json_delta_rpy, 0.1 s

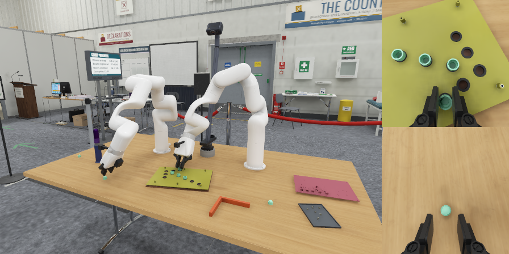R 574 -325 61, -6 -57 -82, -100 9 1, 34. L 325 -30 50, 57 -4 -82, -8 -100 0, 19. Camera 1371 569 547, -87 -44 -23, -45 89 -1

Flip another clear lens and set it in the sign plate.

{"left": {"position": {"x": -0.5, "y": 0.0, "z": 1.3}, "grip": 0.11}}
